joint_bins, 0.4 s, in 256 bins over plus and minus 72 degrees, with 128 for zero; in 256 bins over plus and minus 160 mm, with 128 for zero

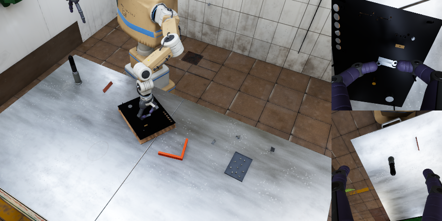R joints 152 -14 -139 62 -68 80 64, 400 -86 423, 0 0 -100, 0 100 0, 126, tips 0 -74 146, 0 74 147. L joints 107 58 -125 70 -72 15 -73, 394 543 95, -1 0 -100, 99 11 -1, 29, tips 0 24 130, 0 -22 130. Torso joints 474. Base. Camera 956 1374 1270, -42 -51 -75, -77 64 0

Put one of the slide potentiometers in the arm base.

128 128 128 128 128 128 128 255 128 128 128 128 128 128 117 126 123 99 135 140 115 30 128 128 128 128 128 128 128 128 128 128
